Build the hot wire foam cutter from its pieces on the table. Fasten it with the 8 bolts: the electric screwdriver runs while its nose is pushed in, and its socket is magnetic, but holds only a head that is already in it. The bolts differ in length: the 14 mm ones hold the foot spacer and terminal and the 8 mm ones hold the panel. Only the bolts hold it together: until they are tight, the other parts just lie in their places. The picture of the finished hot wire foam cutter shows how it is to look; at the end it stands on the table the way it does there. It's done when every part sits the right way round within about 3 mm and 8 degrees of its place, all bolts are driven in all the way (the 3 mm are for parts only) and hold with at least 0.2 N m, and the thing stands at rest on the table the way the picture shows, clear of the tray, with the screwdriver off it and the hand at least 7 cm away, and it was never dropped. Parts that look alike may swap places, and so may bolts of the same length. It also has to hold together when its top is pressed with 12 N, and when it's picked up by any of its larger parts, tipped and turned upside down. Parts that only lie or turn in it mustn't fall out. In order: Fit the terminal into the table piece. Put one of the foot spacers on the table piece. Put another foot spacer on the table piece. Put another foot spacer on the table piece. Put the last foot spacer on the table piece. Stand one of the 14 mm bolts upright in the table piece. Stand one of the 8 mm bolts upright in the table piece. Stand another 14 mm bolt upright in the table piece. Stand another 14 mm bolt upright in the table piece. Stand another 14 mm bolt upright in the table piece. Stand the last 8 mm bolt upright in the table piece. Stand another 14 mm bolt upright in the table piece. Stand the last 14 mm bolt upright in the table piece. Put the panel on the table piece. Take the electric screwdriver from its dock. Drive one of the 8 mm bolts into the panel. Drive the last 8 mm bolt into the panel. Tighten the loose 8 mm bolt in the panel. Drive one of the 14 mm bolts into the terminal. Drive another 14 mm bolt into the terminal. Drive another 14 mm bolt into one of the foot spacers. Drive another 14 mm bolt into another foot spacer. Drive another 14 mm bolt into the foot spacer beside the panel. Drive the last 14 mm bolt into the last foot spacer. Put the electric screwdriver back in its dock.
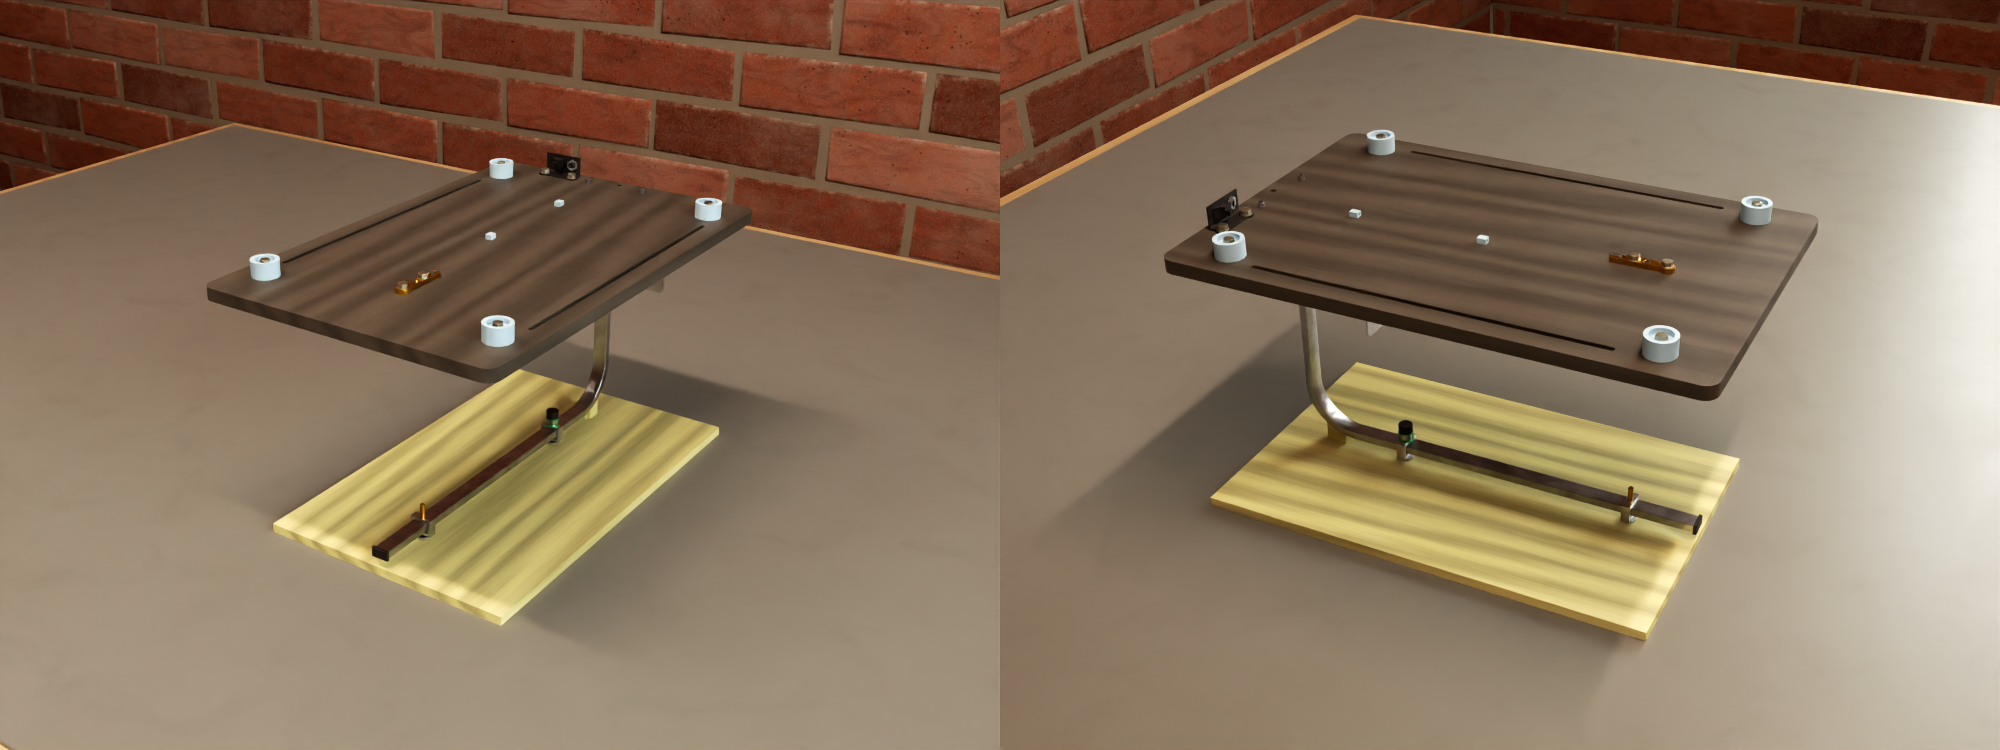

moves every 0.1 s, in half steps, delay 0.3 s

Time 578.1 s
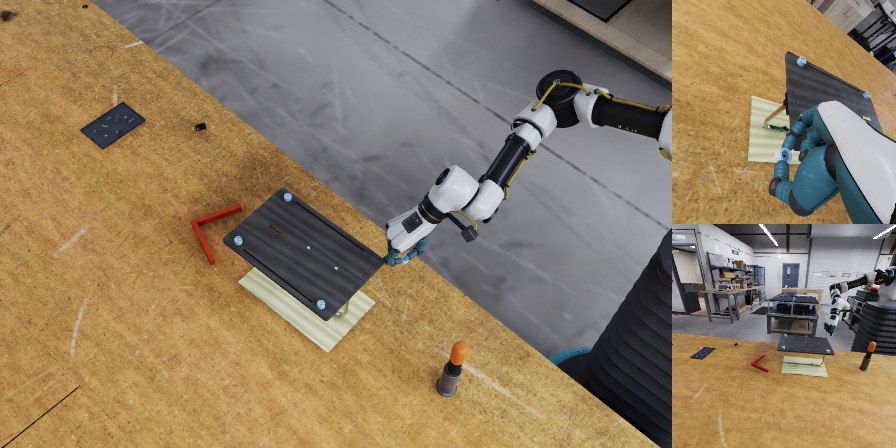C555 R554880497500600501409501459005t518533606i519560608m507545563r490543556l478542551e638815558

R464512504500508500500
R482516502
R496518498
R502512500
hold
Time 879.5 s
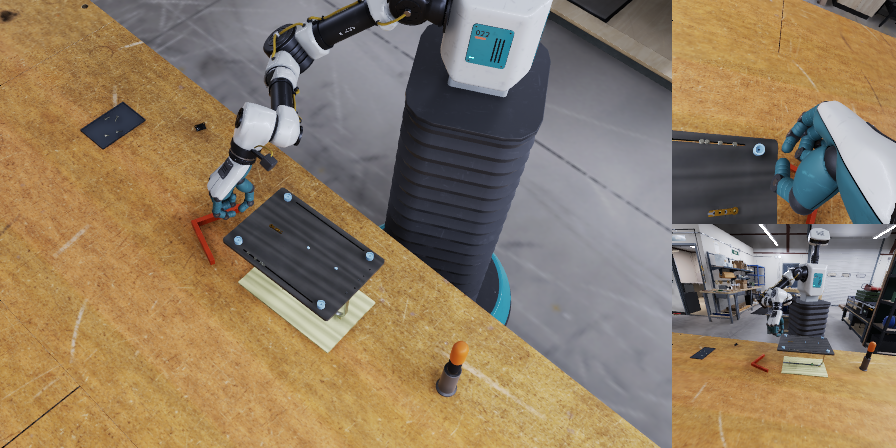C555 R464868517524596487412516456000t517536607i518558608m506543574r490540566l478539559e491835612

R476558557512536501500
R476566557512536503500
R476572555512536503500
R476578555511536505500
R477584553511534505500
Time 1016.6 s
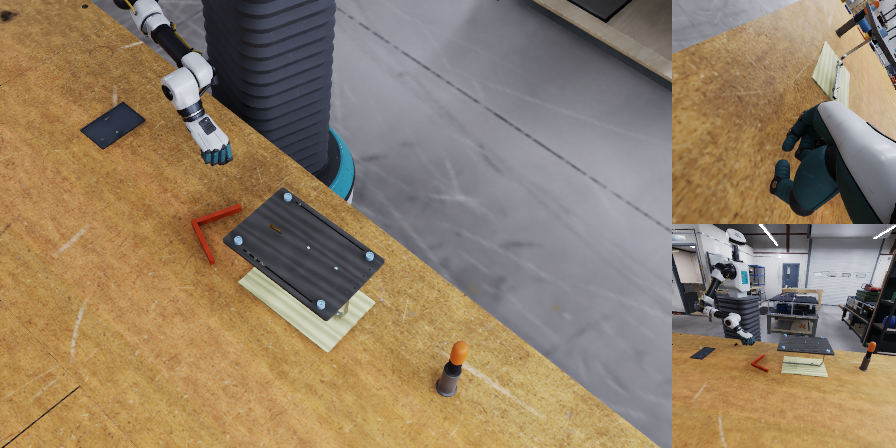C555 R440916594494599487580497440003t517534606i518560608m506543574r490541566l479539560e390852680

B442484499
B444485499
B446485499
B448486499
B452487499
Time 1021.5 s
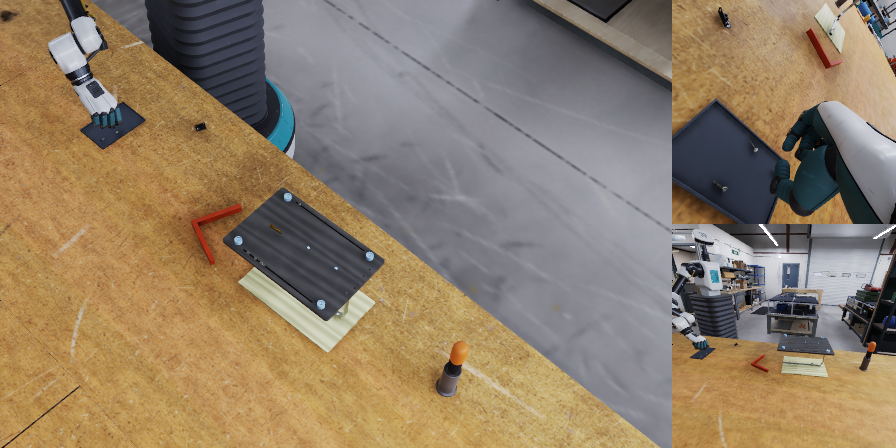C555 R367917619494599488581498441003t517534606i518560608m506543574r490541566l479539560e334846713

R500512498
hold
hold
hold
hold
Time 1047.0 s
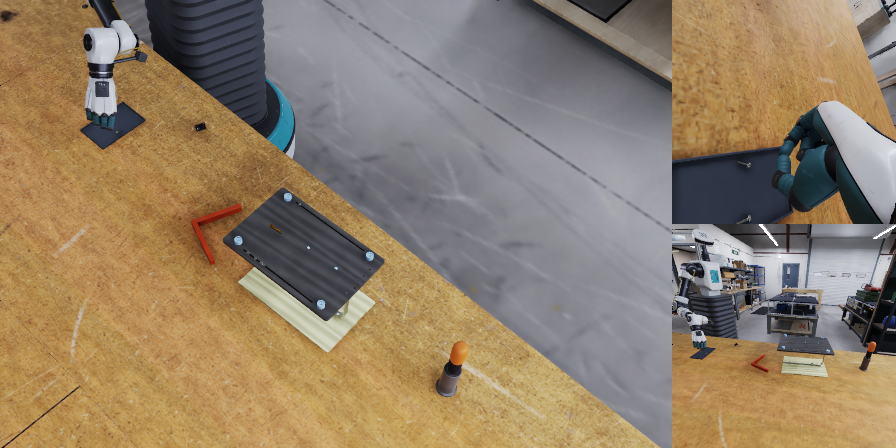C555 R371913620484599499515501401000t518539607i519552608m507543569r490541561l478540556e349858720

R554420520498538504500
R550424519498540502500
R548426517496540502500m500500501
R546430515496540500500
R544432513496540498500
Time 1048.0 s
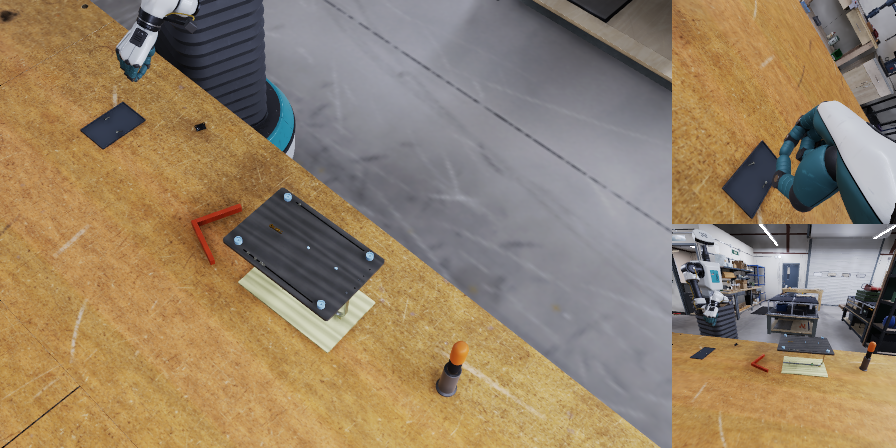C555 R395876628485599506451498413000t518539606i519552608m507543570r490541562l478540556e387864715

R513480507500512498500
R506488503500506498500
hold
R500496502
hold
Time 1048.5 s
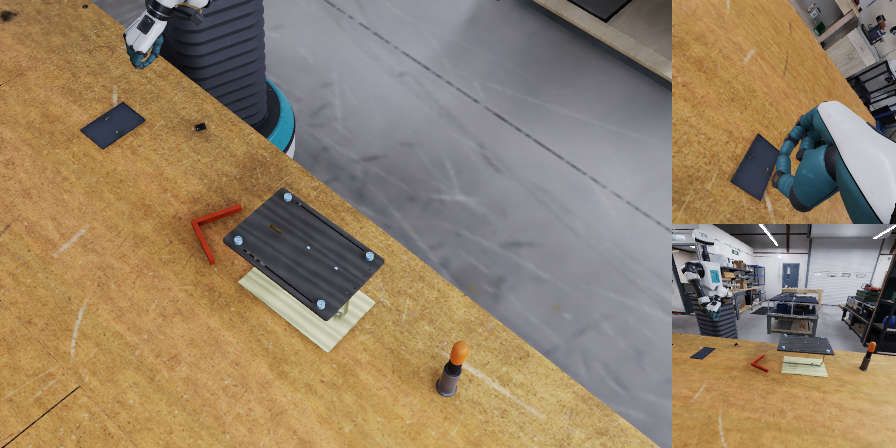C555 R400869630488599507437498423000t518539606i519552608m507543570r490541562l478540556e398861711

Rl501500501
hold
Ri500498499 B501500500
B505501500
B509503500
B513504500
B517505500
B522505500
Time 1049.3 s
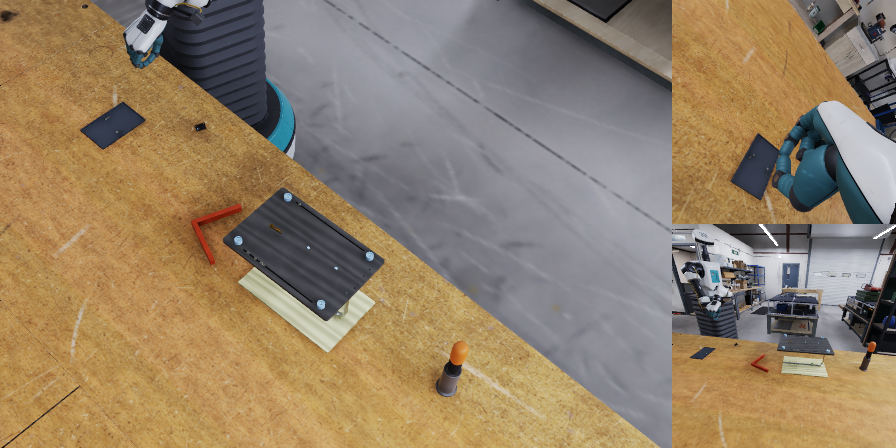C555 R400868630488599507437498423000t518539606i519552608m507543570r490541563l479539557e398861710

B525506500
B529508500
B533509500
R504498502 B536510500
B539510500
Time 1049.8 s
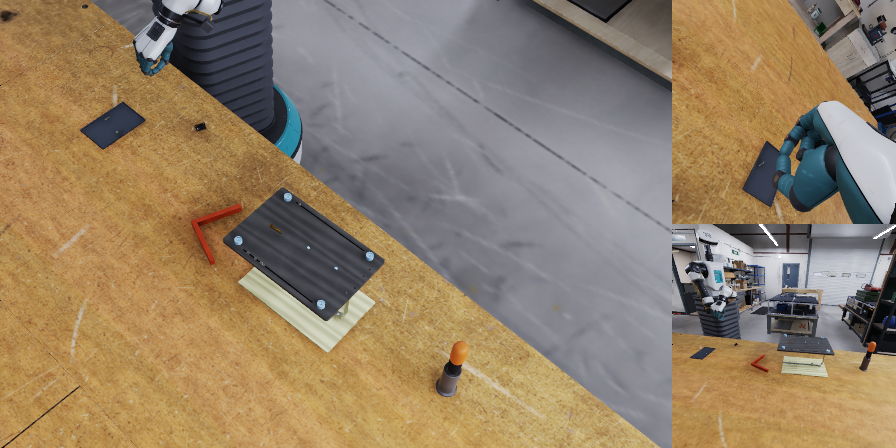C555 R408869622488599507437498423000t518539606i519552608m507543570r490541563l479539557e406861703

B542511500
B544512500
B546513500
B548513500
B549513500
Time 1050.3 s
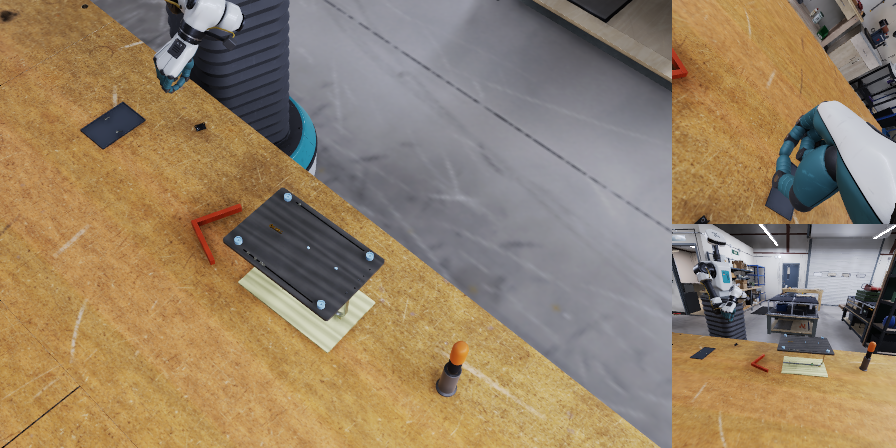C555 R423869608488599507437498423000t518539606i519552608m507543570r490541563l479539557e420861688

B551513500
B551514500
B552514500
B553514500
B552514500
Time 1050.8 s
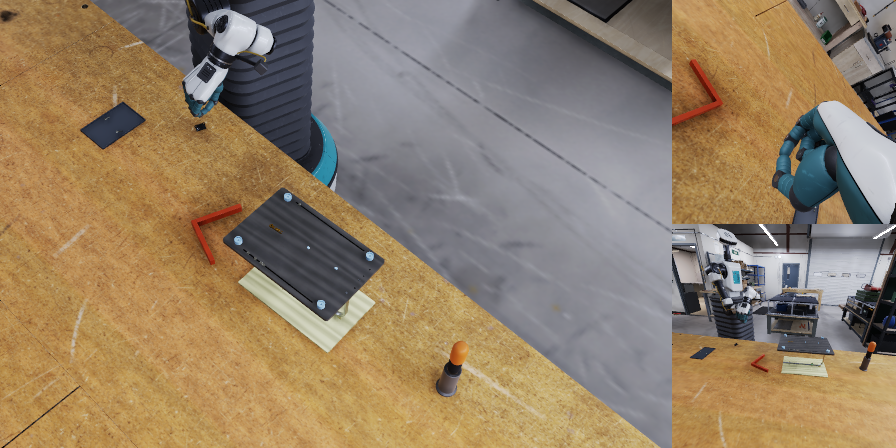C555 R442869589488599507437498423000t518539606i519552608m507543570r490541563l479539557e440861670

B552514500
B551513500
B549513500
B547513500
B546512500
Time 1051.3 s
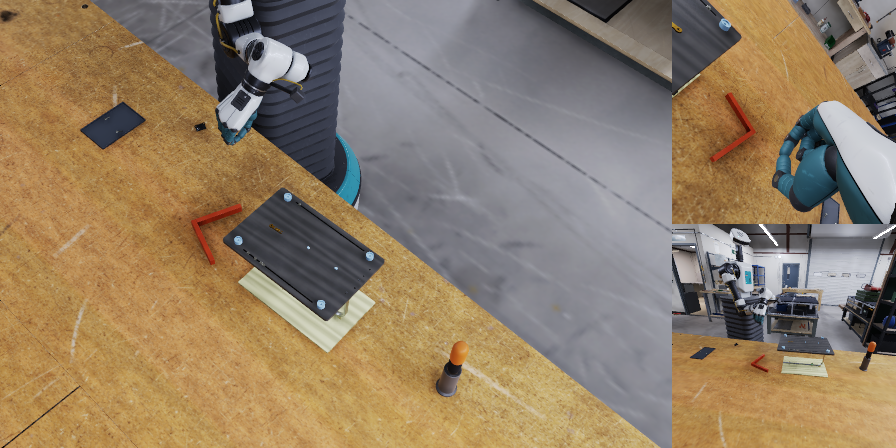C555 R463869568488599507437498423000t518539606i519552608m507543570r490541563l479539557e460861649

B544512500
B542511500
B539510500
B535510500
B532509500
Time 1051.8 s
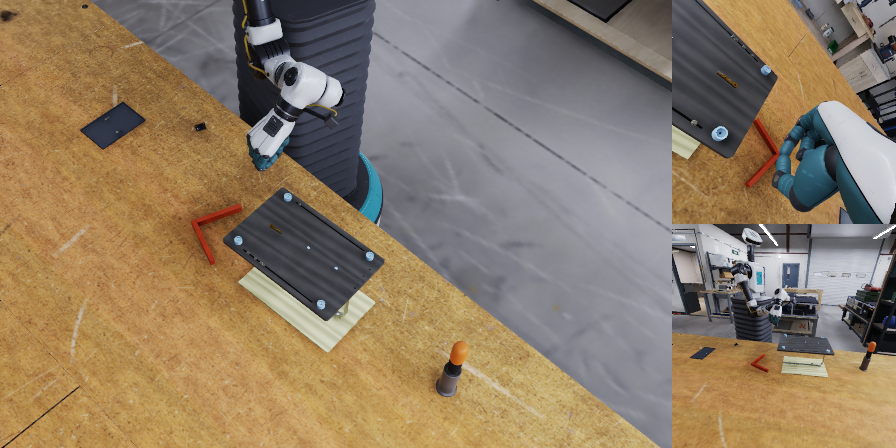C555 R481869550488599507437498423000t518539606i519552608m507543570r490541563l479539557e479861631

B529508500
B525506500
B520505500
B517505500
B513504500
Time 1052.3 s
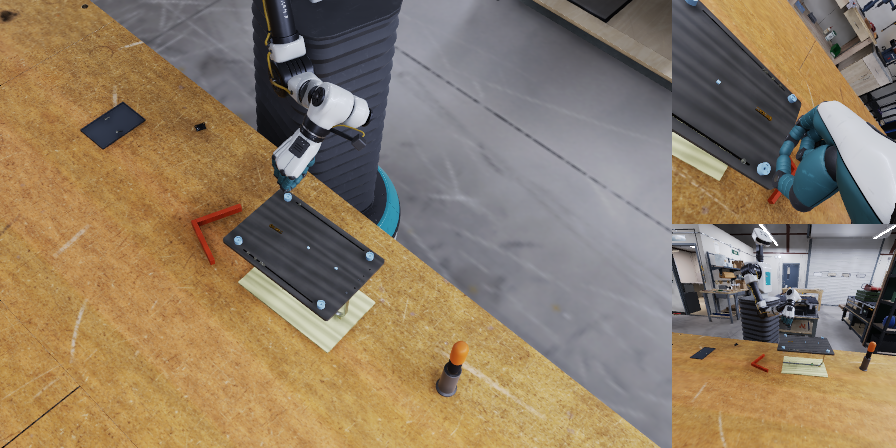C555 R495869536488599507437498423000t518539606i519552608m507543570r490541563l479539557e493861617

B509502500
hold
hold
hold
hold
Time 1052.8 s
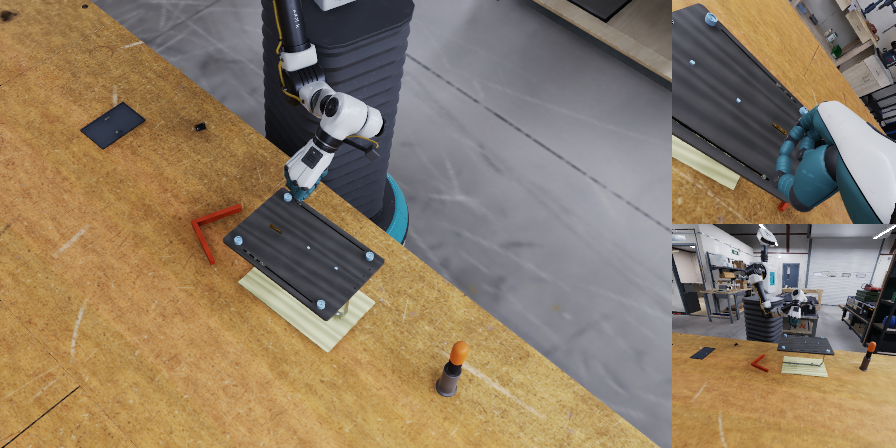C555 R502869530488599507437498423000t518539606i519552608m507543570r490541563l479539557e499861611

hold
hold
hold
hold
hold
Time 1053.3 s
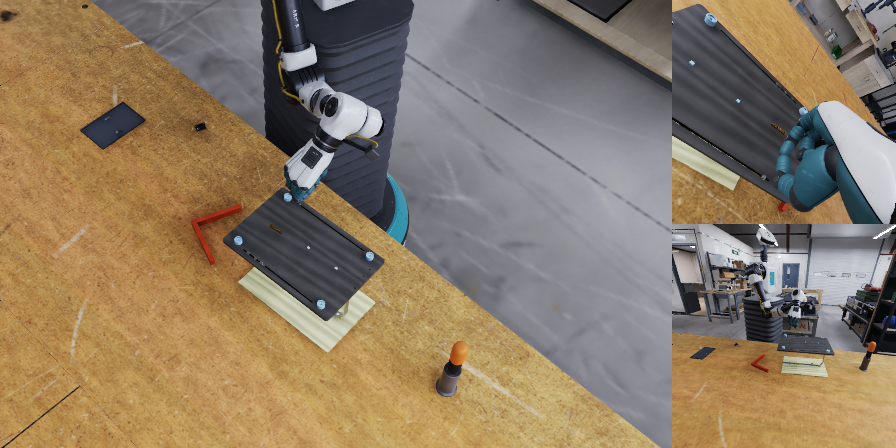C555 R501869530488599507437498423000t518539606i519552608m507543570r490541563l479539557e499861611

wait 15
R500500504
R501524512
R500550520
R500556522
R500544518
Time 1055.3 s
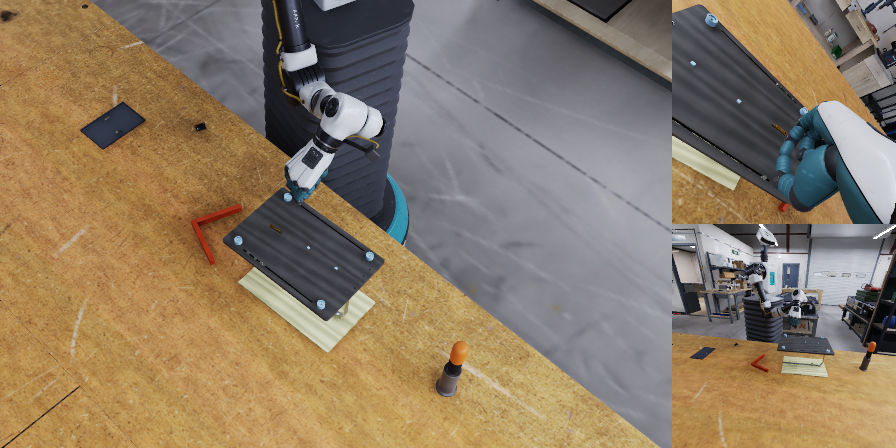C555 R501869530488599507437498423000t518539606i519552608m507543570r490541563l479539557e499861611

R501532512
R503524508498498500500
R502512504
hold
hold
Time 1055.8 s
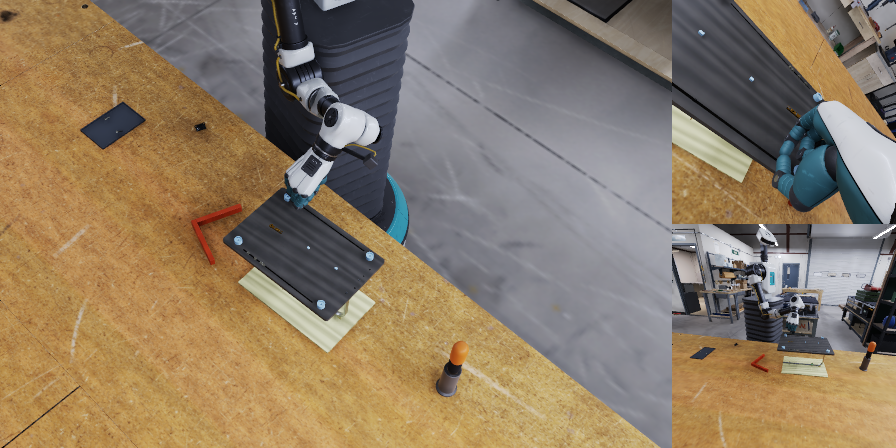C555 R501881534488599507437498423000t518539606i519552608m507543570r490541563l479539557e497864619

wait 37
R500498500
R498498498500502500500
R498498496
R498498496500502500500
R498500496
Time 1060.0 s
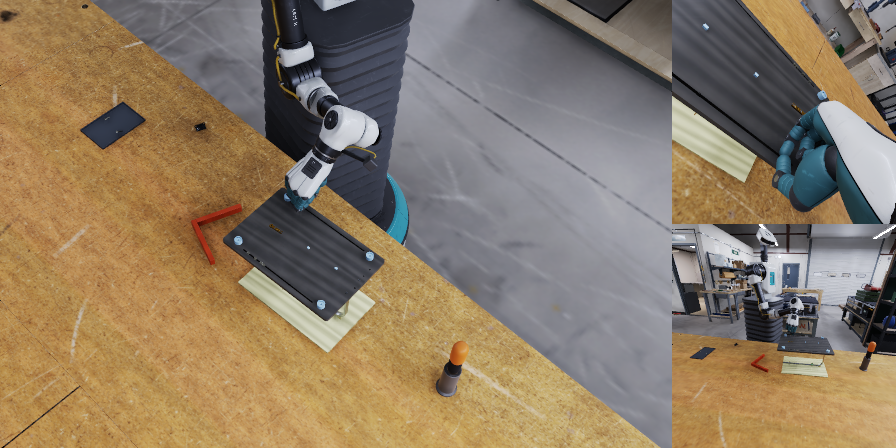C555 R501883534488599506437497422000t518539606i519552608m507543570r490541563l479539557e497864620

R500502498
R502504500
R502504502
R502502504
hold
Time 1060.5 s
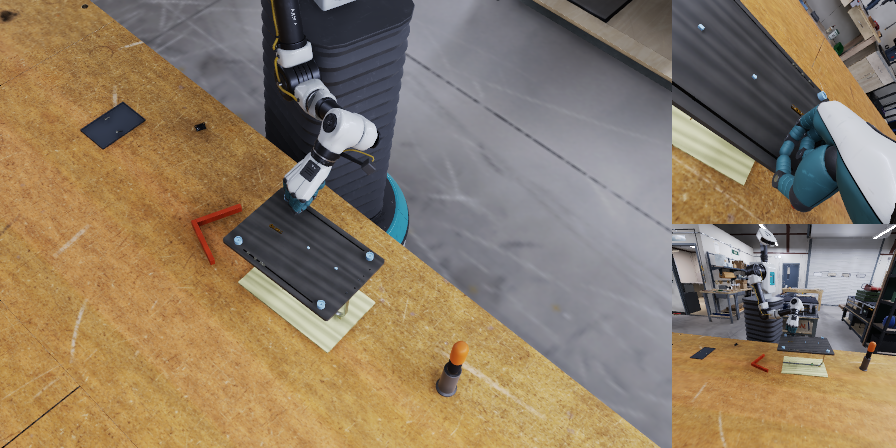C555 R501883533488599507436497423000t518539606i519552608m507543570r490541563l479539557e496864619

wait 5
R502498502
R502500502
hold
hold
R500500504
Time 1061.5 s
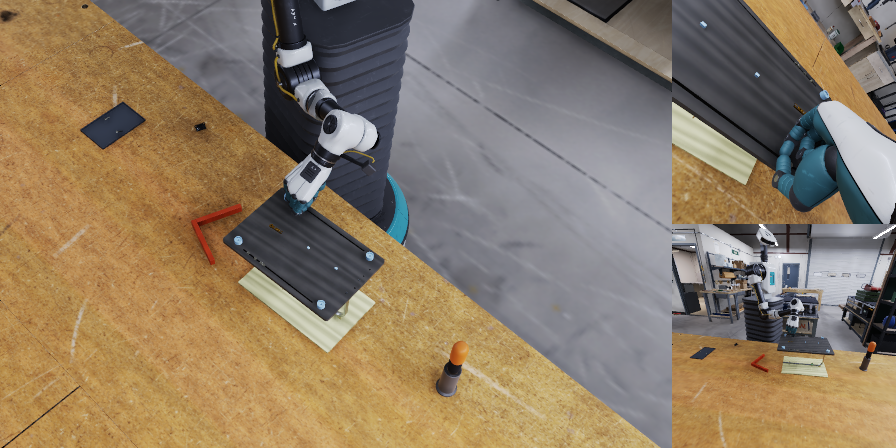C555 R501884533488599506436497423000t518539606i519552608m507543570r490541563l479539557e496864619

hold
R502496502
R502496502
hold
hold
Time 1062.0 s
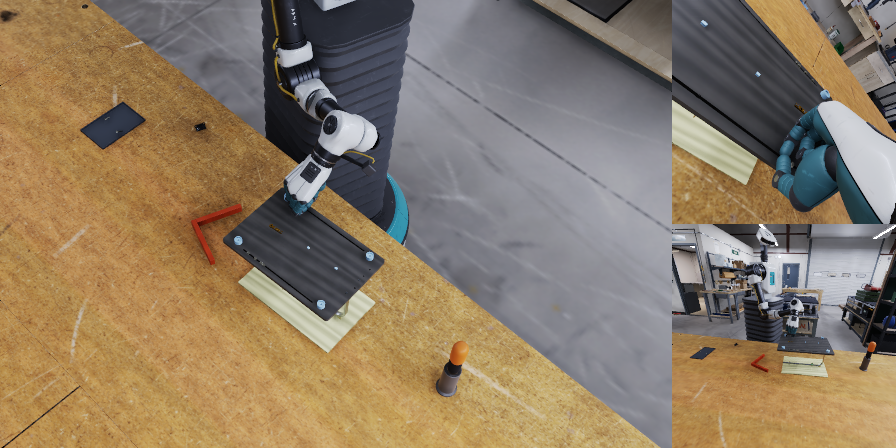C555 R501885533488599506436497423000t518539606i519552608m507543570r490541563l479539557e496864619

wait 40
R500496502
hold
hold
hold
R502498500
hold
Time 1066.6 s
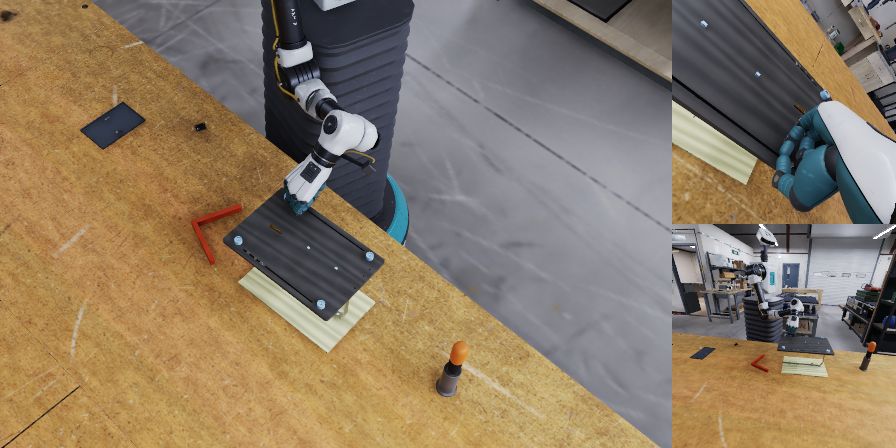C555 R501885533488599506436497423000t518539606i519552608m507543570r490541563l479539557e496864619

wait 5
Rt500501500
Ri500499500
Rt500499500i500501500
Rt500497500i500503500
Rt500494501i499505500
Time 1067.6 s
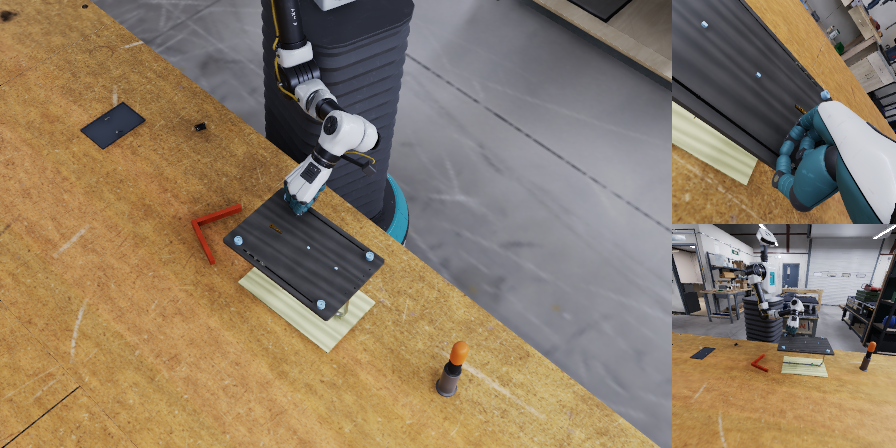C555 R501885532488599506436497423000t518539606i519552608m507543570r490541563l479539557e496864619

Rt500496500i499506500m500500502r500500501l500500501
Rr500500502l500500502
Rm500500502
Rm499500502r500500502l500500502
R500494502r500499501
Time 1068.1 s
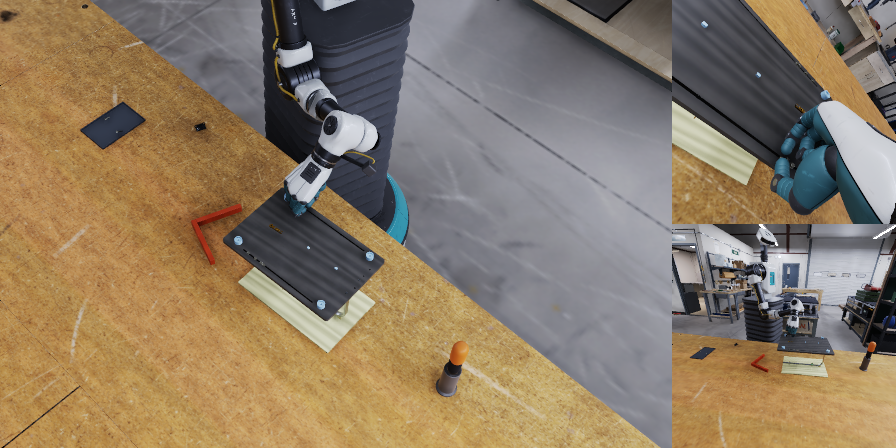C555 R501885532488599506436497423000t517535607i518557608m507543571r490541563l479539557e496864619

R500488502m500500502r500499501
R502480502
R502474504
R499466506
R491462509
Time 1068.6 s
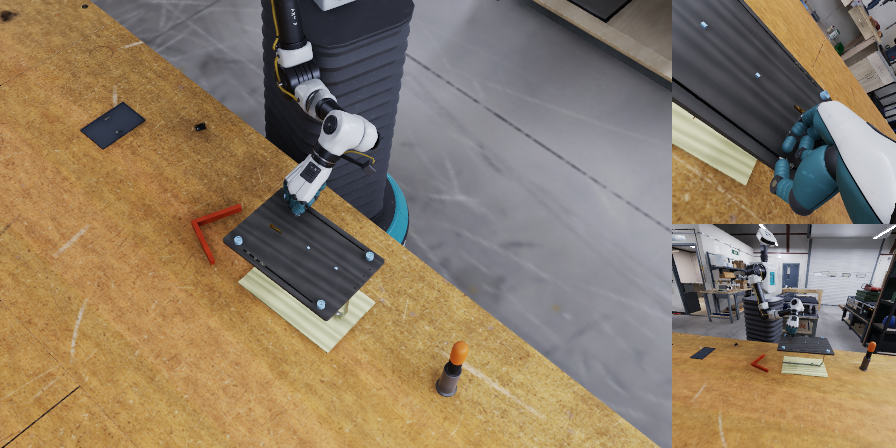C555 R501884533488599506436497423002t517534607i518559608m506543574r490540566l478539559e496864619

R491470509
hold
hold
hold
hold
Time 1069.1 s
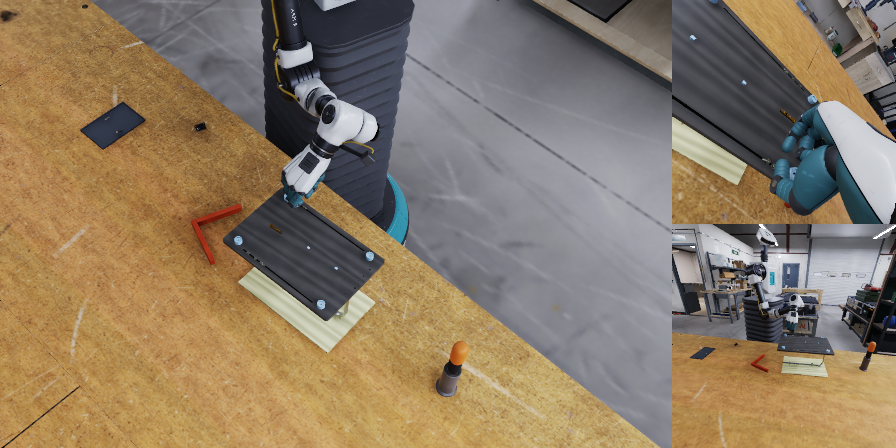C555 R500877534488599506436497423002t517534607i518559608m507543574r490540566l478539559e496864617

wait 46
R502500500498500498500
R504510498493500493500
R506520497489500487500
R506524499488500485500
R506520499489500487500
R504516500493500493500
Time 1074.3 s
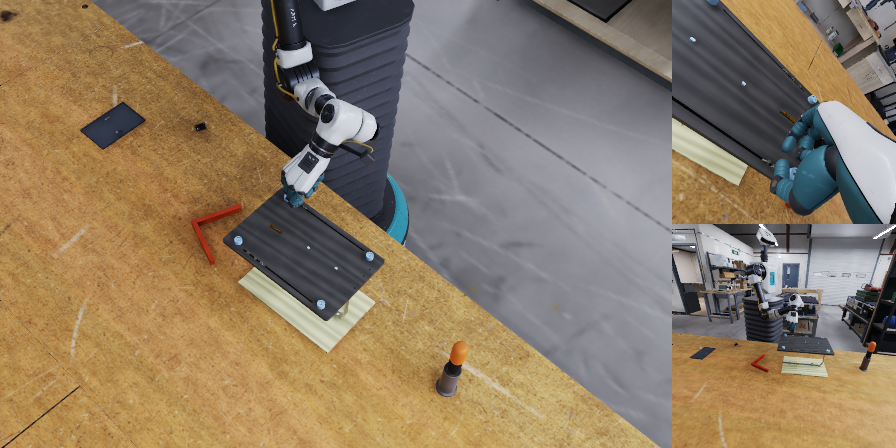C555 R500878533490599505436497423002t517534607i518559608m507543574r490540566l478539559e495864618

R502512500
R502508500
R502504502
R502500502
hold
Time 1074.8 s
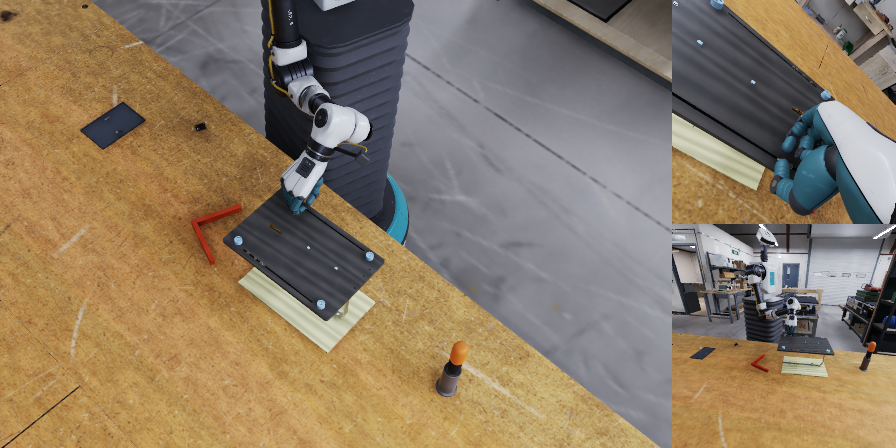C555 R501883532499600498436498423002t517534607i518559608m507543574r490540566l478539559e492866622

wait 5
R502498502
R502500502
hold
R500500502
hold
R500500502
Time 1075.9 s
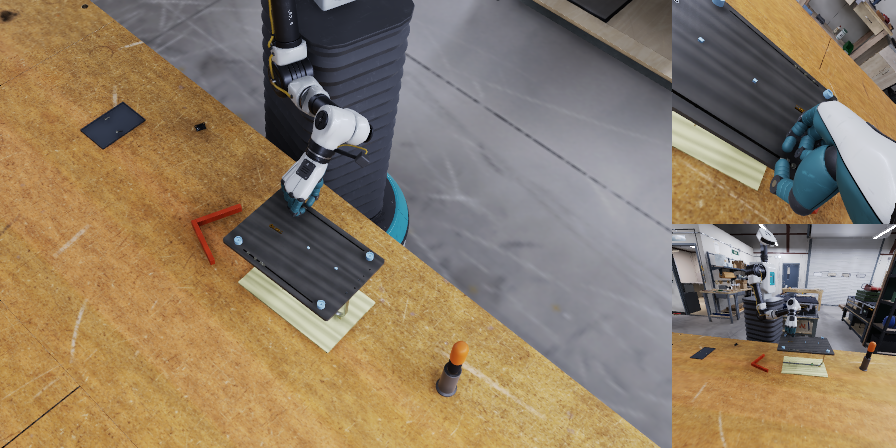C555 R501885532499600498436498423002t517534607i518559608m507543574r490540566l478539559e492866622

hold
R502500502
hold
R502496502
hold
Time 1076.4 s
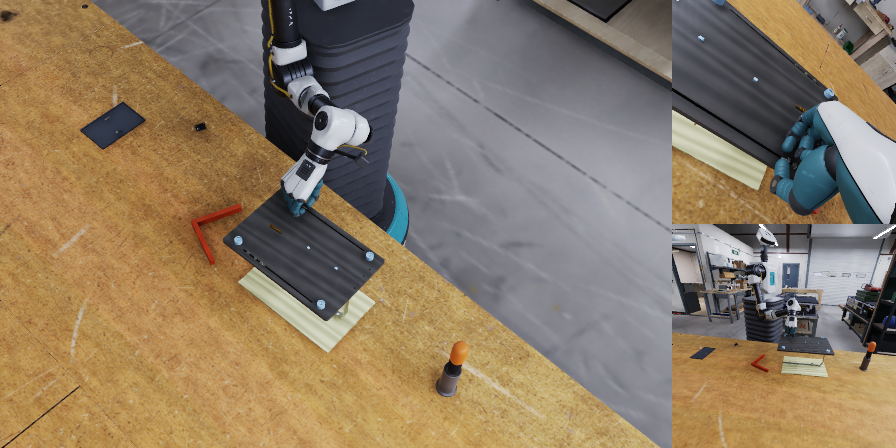C555 R501885532499600498436498423002t517534607i518559608m507543574r490540566l478539559e491866623

hold
hold
hold
hold
Rt500502500i500497500
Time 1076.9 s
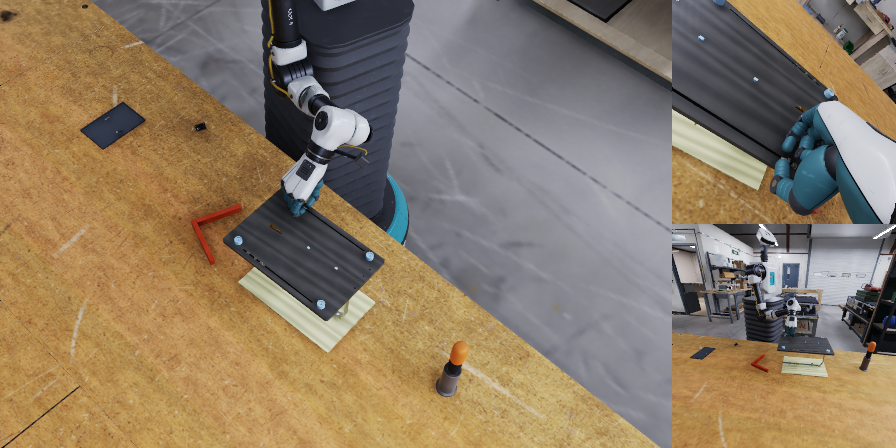C555 R501885532499600498436498423002t517534606i518559608m507543574r490540566l478539559e492866622

Rt500505500i501495500
Ri501495500
Ri501495500
Ri500496500
Rt500503500
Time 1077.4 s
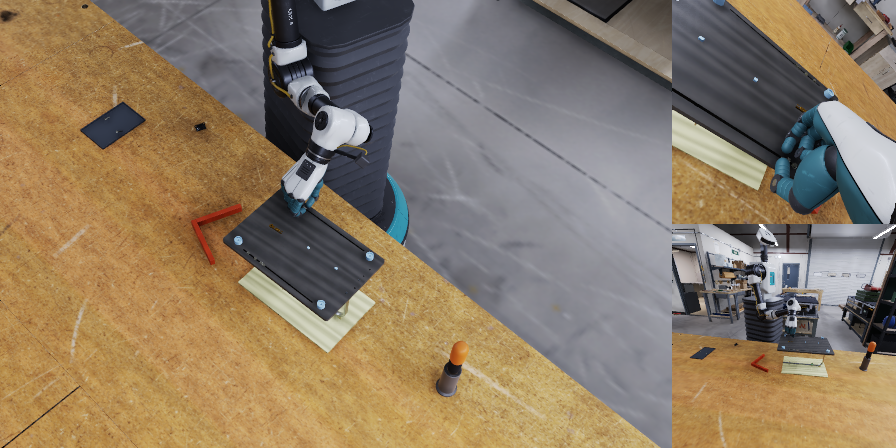C555 R501885532499600498436498423000t517536607i518557608m507543574r490540566l478539559e492866622

Rt500499499i500499499
Rt501502498i501497498m500500498r500500499l501500499
Rm500500497r500500497l501500498
Rt500502499m500500497l501500497
Rm500500497r500500497
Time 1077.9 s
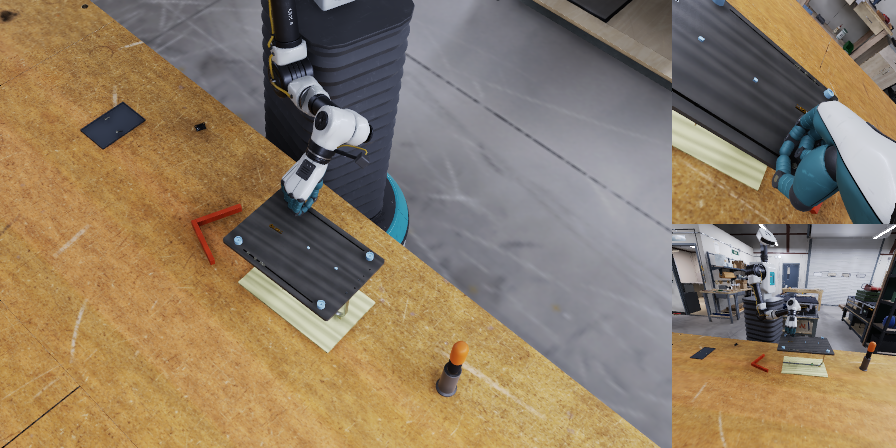C555 R501885532499600498436498423000t517539607i519552609m507543574r490540566l478539559e492866622

Rm500500497r500501498l500500498
Rr500501498l500501498
Rt500501499i500499499r500500499l500500499
Rt500501500i500499500m500500501r500499501l500500501
Rt500498500i500502500m500500502
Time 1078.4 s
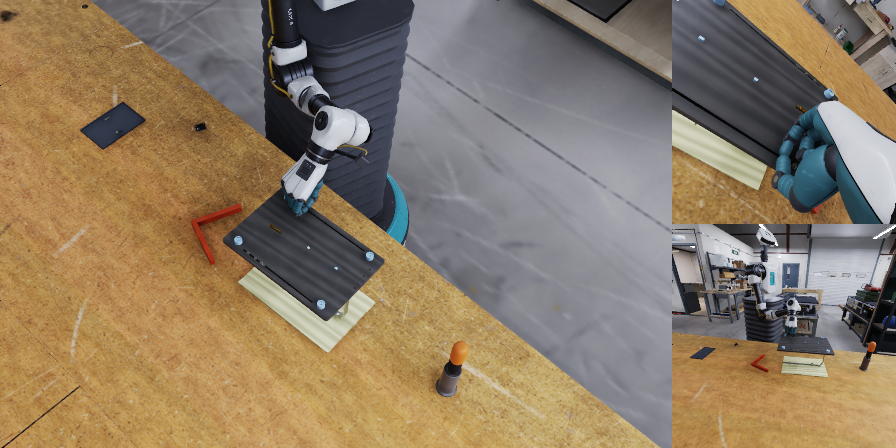C555 R501885532499600498436498423000t518539606i520552608m507543570r490540562l479539556e492866622

Rt500496500i500504500
Rt500494500i499508500m500500502r500500501l501500501
Rt500497500m500500502r500500502l500500502
Rm500500503r500500502
Rr500500502l500500502
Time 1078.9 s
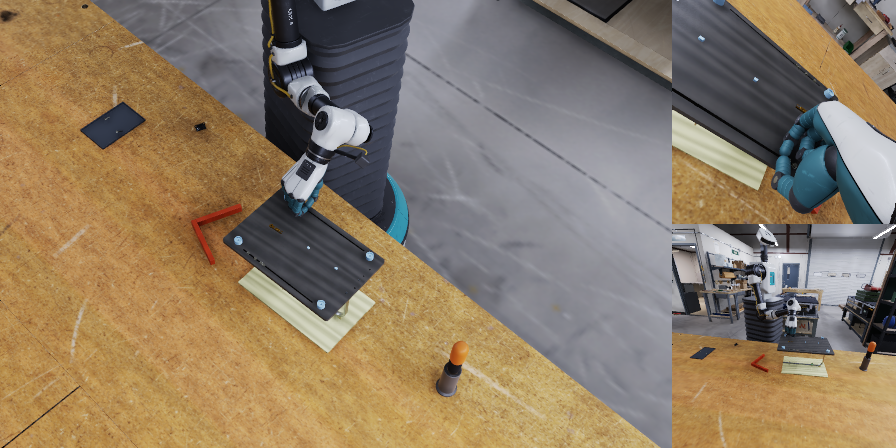C555 R501885532499600498436498423000t518537606i520553608m507543571r490540562l478540556e492866622

Rr500500502
R502494502
R502486502
R502476502
R498468502
R495462507
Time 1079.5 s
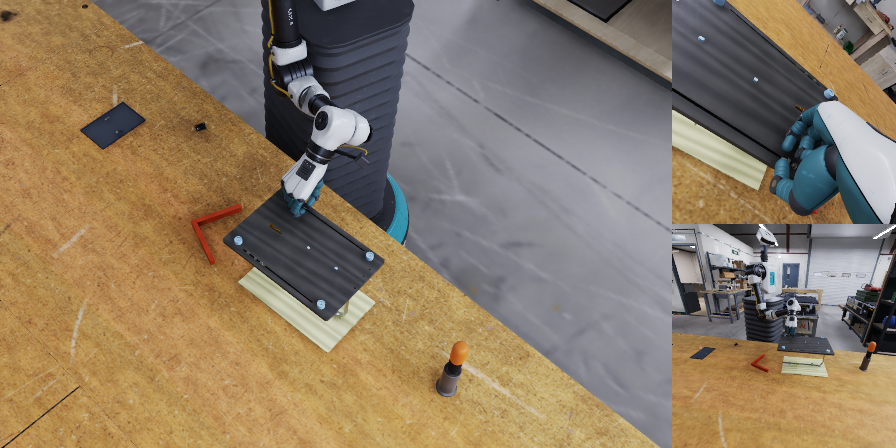C555 R501885532499600498436498423002t518534606i519560608m507543574r490540566l479540559e492866622

R493466507
R497480506
hold
R502496502
hold
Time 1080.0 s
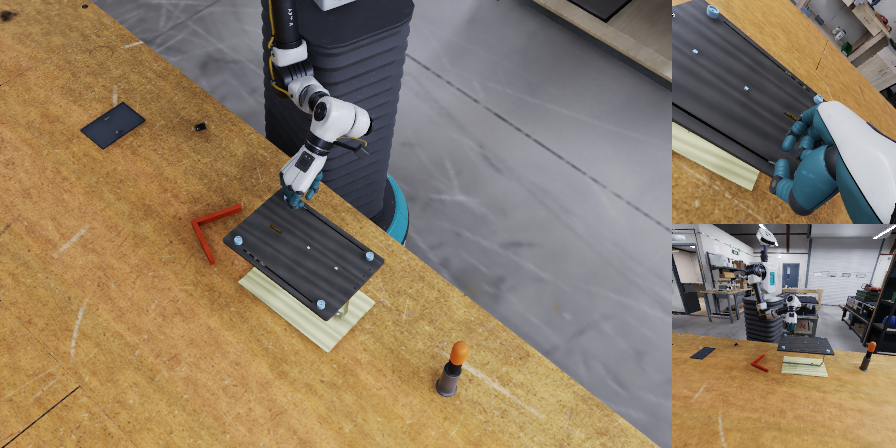C555 R500878533499600498436497423002t518534606i519560608m507543574r490540566l479540559e492865620

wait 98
R502506502505500506500t500502499i500497498r500500499
R504514500509500511500t500505498i500495497m500500497r500500497l500500498
R506520497512500515500t501506497i501494497l501500497
R508520497512500515500m500500497r500500497
R504518500509500509500t499497502i499503502m499500502r500500502l500500502
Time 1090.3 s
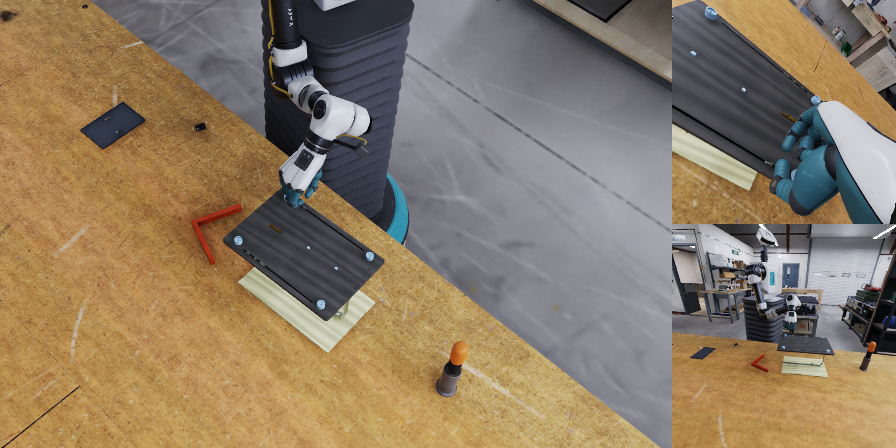C555 R500878533498600499436498423002t518534606i518559608m507543574r490540566l479540559e492865620

R502514502t499496503r500500502l500500502
R500510502m500500502r500500502
R500506504m500500502r500501501l500500501
Rt500499500
Rr500500501
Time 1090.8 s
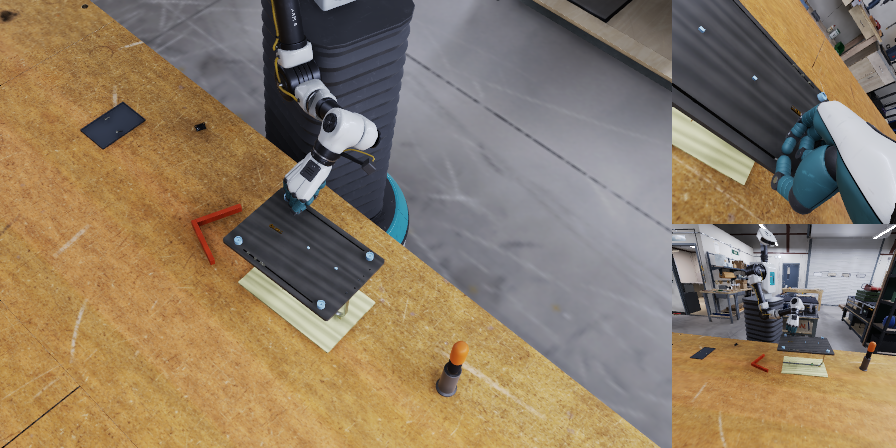C555 R501883532489599507436498423000t518537606i519557607m506543573r490540565l479540558e496864618

hold
hold
R500498502
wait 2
R502498502
hold
R502498502
hold
R500500502
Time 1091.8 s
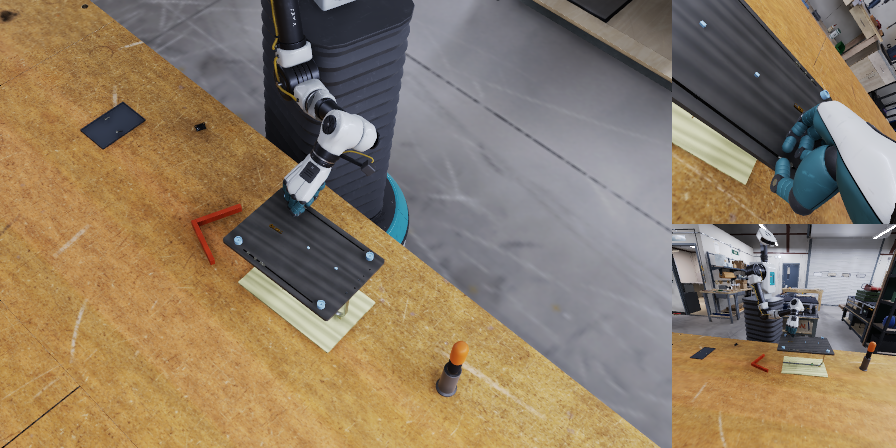C555 R501884533489599507436498423000t517535606i518558608m506543575r490540566l479540559e495864619

hold
R500500502
R500500500
hold
R502496502
R502496502i500501501
hold
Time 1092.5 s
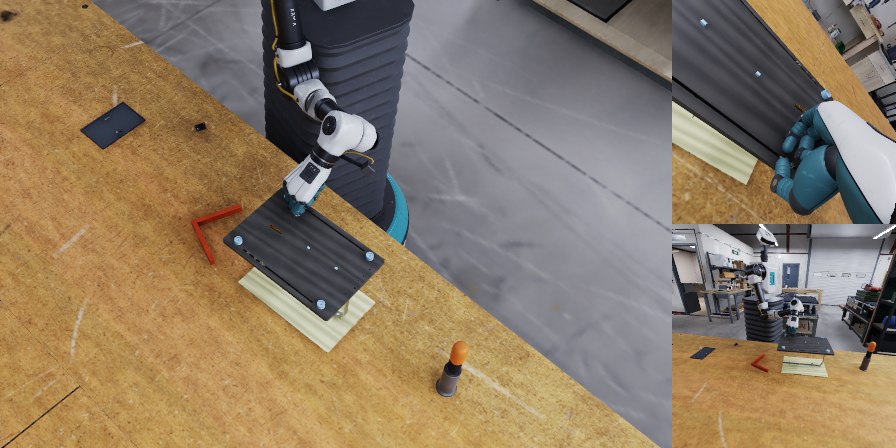C555 R501885533489599507436498423000t517535606i518558607m506543575r490540566l479540559e495864619

hold
hold
hold
Rt500501500i500499500
Rt500504500i500495500
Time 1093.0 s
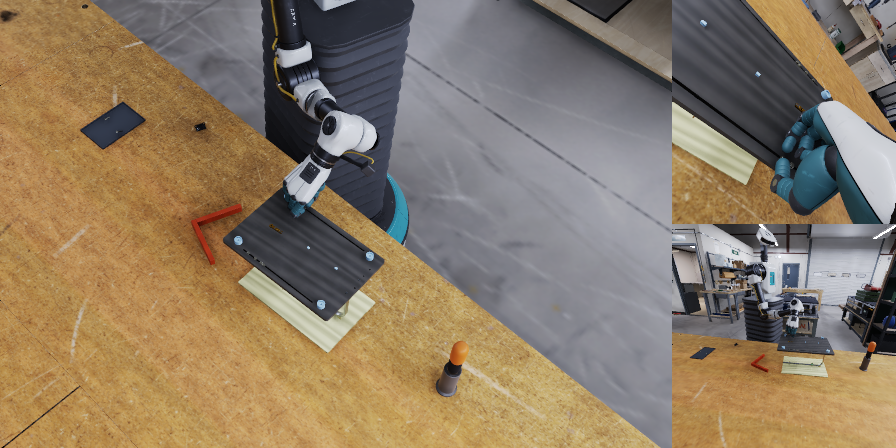C555 R501885533489599507436498423001t517535606i519558608m506543575r490540566l479540559e495864619

hold
Rt500503500i500495500
Rt500498500i500500499
Rt500500499i500499499m500500498r500500498l500500499
Rm500500497r500500497l500500498
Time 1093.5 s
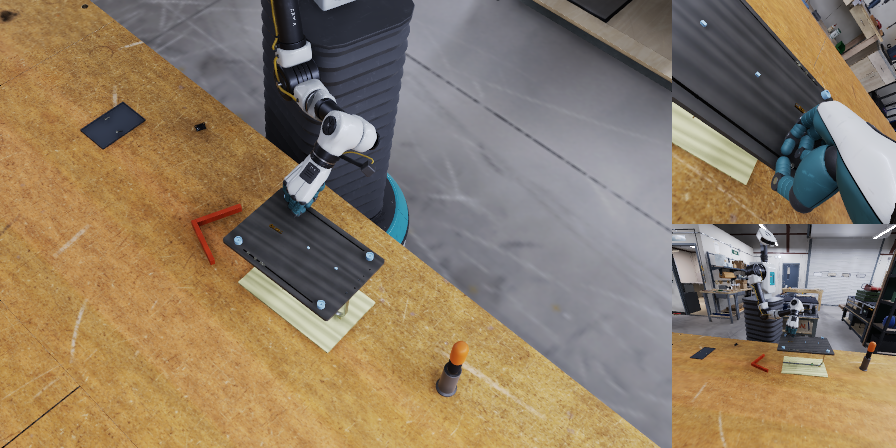C555 R501885533489599507436498423000t517538607i519555608m506543574r490540566l479540559e495864619

Rt500502499i500498500m500500497r500500497l500500497
Rm500500497r500500497
Rm500500497r500501498l501500498
Ri500498499
Rr500501499
